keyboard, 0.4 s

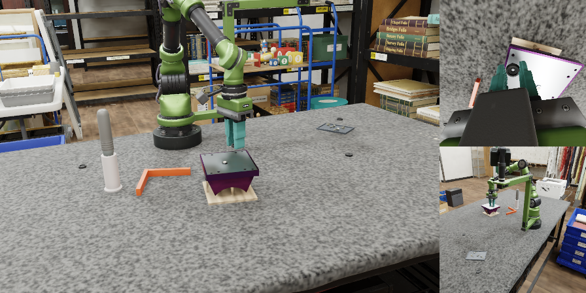R 27 355 1018, 0 100 0, 56 0 -83, 23. Camera 467, -1 34 94, 100 4 0

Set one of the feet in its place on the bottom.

> f14 x3
